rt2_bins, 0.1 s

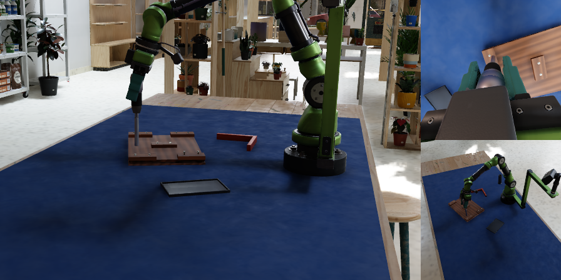R 490 100 191, 28 5 -96, 22 -97 2, 37. Camera -34 1545 434, 20 -95 -23, -98 -21 2

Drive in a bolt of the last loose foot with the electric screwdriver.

0 128 131 126 128 128 128 255
